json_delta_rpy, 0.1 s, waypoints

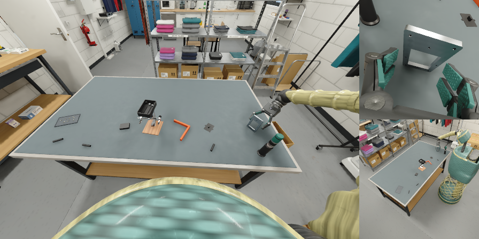R 695 -497 56, -38 59 -71, 84 54 0, 83. Base. Head 3 48. Camera 129 3 679, 67 4 -74, 6 -100 0

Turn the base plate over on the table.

{"arm": {"position": {"x": 0.4, "y": -0.5, "z": 0.6}, "rotation": {"roll": -0.4, "pitch": -0.3, "yaw": 0.0}}}
